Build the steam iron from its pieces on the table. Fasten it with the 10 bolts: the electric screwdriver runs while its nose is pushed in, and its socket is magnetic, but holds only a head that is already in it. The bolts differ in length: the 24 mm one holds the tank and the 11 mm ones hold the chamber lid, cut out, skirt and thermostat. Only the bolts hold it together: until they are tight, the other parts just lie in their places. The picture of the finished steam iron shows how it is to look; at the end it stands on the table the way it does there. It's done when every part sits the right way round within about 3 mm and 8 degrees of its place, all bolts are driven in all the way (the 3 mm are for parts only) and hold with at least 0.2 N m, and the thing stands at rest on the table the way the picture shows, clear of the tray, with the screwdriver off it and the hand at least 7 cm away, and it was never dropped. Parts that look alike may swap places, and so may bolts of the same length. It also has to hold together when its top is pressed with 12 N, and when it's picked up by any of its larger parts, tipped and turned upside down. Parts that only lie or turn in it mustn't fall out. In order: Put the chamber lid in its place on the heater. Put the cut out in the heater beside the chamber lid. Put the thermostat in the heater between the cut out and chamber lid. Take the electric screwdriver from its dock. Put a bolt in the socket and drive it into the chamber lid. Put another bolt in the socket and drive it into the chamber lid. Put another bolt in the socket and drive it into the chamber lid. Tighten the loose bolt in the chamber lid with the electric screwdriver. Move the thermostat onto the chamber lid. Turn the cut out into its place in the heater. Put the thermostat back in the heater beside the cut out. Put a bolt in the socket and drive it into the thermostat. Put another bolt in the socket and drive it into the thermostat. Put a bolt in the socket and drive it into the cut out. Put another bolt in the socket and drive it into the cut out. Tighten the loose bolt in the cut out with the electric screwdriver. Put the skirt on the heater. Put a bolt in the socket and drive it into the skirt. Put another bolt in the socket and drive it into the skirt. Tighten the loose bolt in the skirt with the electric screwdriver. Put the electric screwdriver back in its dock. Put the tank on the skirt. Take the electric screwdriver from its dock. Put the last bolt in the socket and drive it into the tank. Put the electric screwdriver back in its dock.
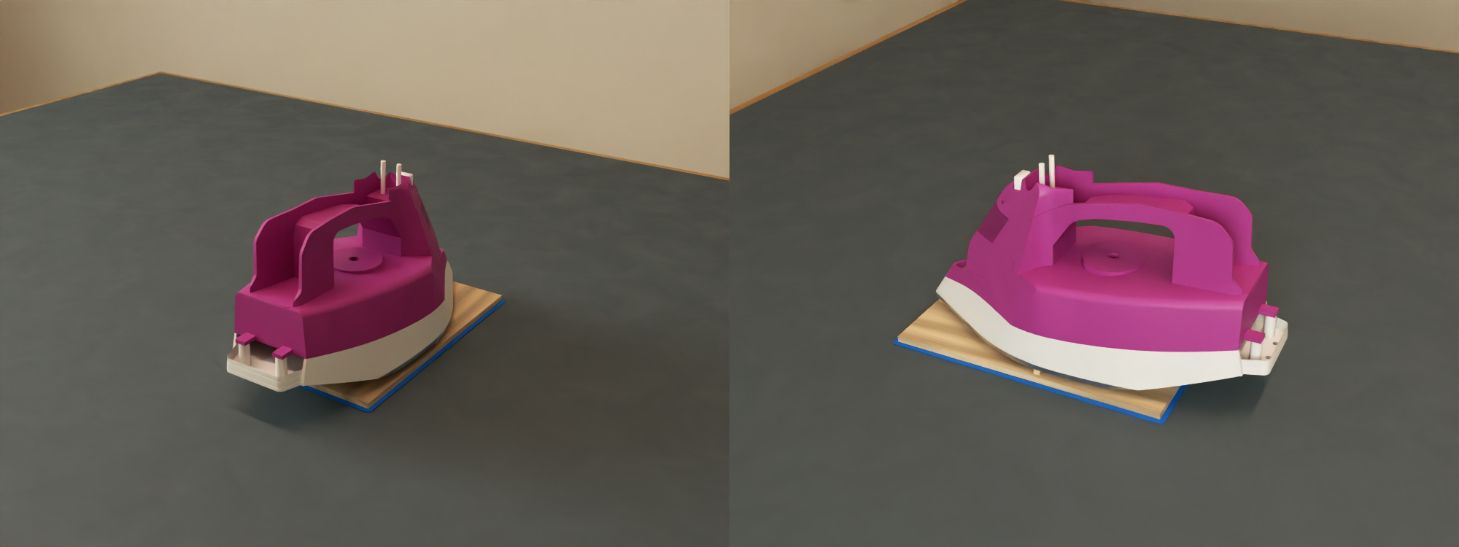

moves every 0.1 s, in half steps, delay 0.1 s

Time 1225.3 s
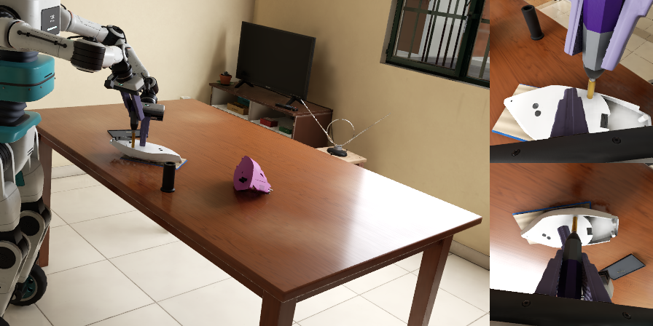C519 R421641762523589539415499553029e398573662 L427668761505566425401495489000e376586856

hold
hold
hold
hold
hold
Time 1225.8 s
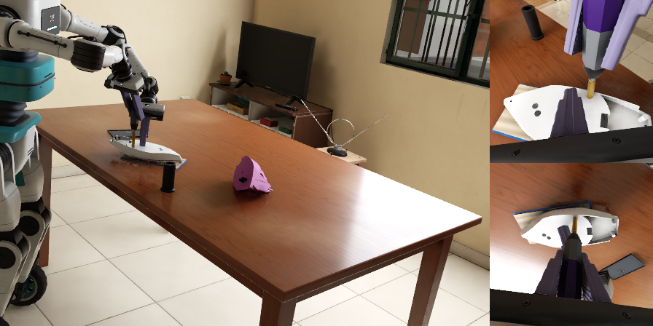C519 R421641762523589539415499553029e399573662 L427668761505566425401495489000e376586856

hold
hold
hold
hold
hold
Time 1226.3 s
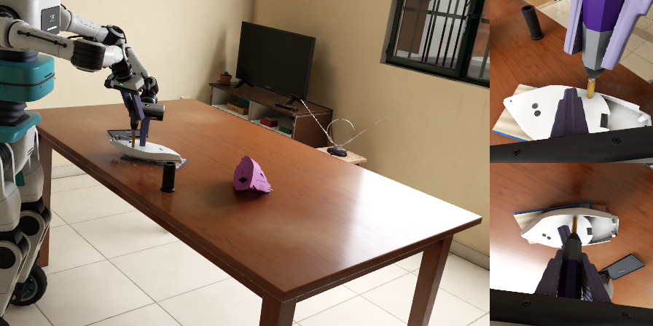C519 R421641762523589539415499553029e399573662 L427668761505566425401495489000e376586856

hold
hold
hold
hold
hold
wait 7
